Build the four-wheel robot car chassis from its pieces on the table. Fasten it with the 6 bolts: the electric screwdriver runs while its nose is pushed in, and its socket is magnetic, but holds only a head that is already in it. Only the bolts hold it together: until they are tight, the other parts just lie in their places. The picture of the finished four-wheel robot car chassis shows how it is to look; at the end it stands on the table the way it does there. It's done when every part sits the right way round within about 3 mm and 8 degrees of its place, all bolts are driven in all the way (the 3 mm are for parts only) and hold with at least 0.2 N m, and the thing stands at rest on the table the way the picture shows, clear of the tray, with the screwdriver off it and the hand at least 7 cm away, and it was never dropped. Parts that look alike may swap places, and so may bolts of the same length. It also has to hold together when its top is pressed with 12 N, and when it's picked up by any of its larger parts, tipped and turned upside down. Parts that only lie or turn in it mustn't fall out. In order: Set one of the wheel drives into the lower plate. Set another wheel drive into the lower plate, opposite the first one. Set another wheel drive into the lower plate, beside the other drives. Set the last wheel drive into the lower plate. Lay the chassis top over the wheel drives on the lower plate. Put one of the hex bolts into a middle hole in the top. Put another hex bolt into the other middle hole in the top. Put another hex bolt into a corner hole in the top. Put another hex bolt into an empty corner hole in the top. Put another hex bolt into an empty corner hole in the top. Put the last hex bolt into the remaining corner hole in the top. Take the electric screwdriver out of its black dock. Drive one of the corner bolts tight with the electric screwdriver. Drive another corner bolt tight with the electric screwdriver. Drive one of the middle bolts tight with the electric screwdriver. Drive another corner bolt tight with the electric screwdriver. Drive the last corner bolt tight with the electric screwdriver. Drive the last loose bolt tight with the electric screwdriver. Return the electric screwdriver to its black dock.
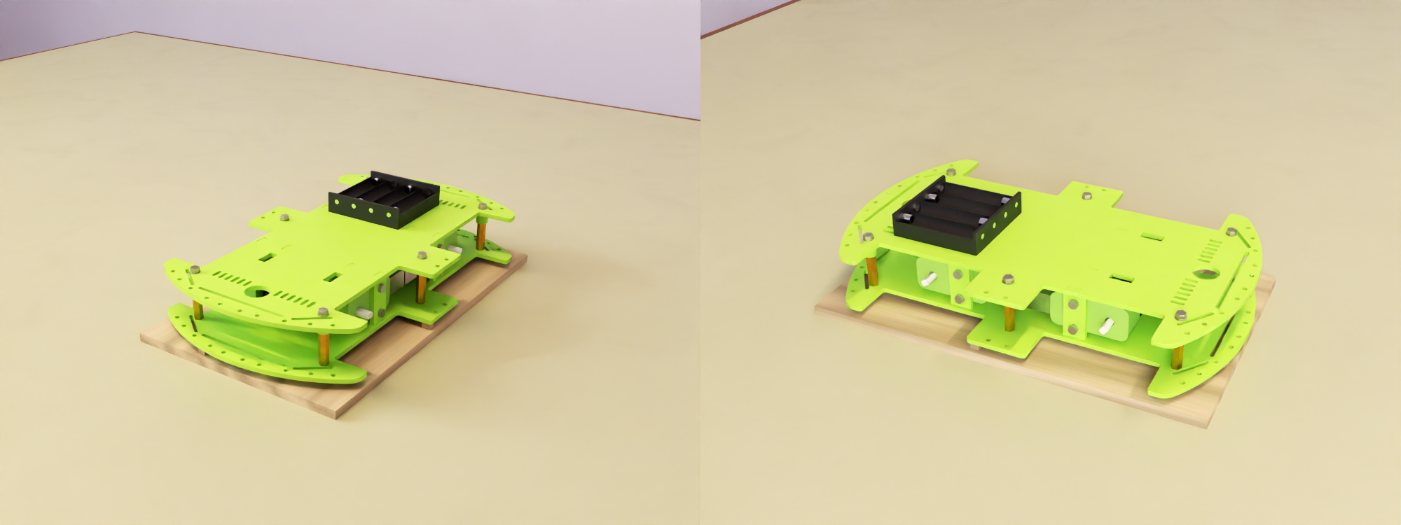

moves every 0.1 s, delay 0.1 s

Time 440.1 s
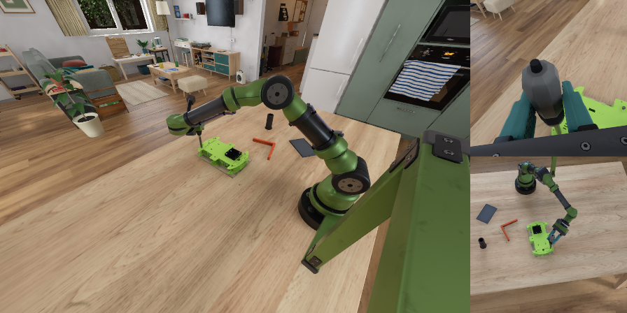C543 R458594409508549587600500492036e525536347

R500503501
R499504501
R500504501e499504505
R500505500
R500505501
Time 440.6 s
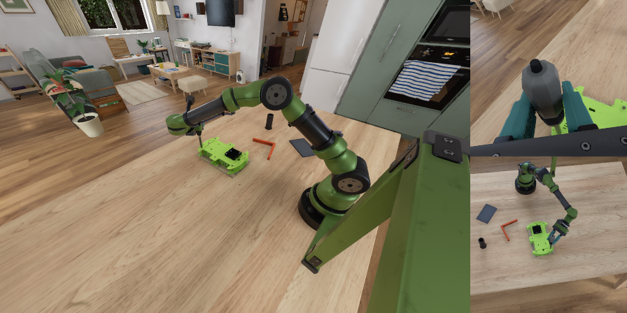C543 R458595409508549587600499491036e525537348

R500505501
hold
R500505501
hold
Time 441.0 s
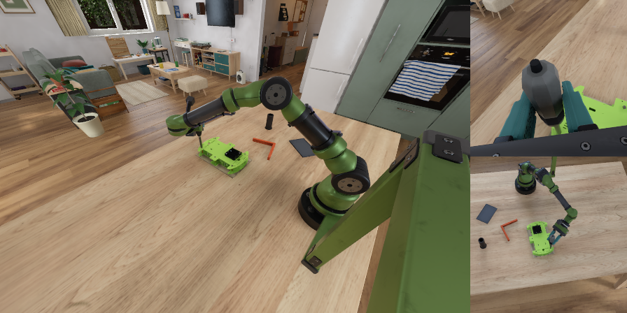C543 R458595409508549587600499491036e524538348

R501505500
R501505501
hold
hold
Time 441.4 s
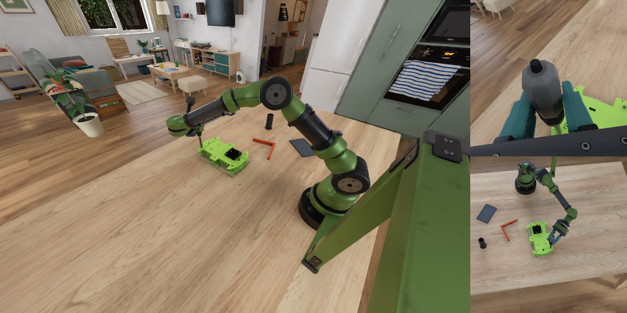C543 R458595409508549587600499492036e525537348

hold
hold
R500504500
R500504501
